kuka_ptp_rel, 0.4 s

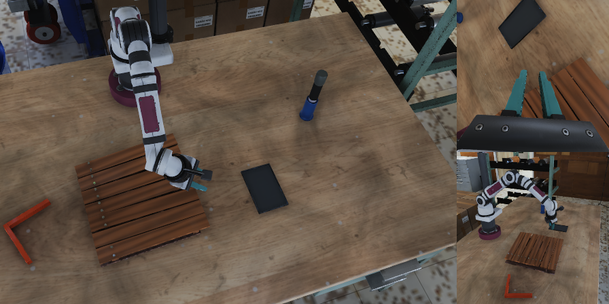R joints 3 48 78 12 77 90, 467 94 116, -8 50 -86, 72 -57 -40, 22. Camera 1003 -117 1210, -47 24 -85, 32 94 8

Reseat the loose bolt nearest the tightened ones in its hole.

PTP_REL {A1 6.22, A2 1.23, A3 -3.96, A4 -10.63, A5 -1.35, A6 15.18}
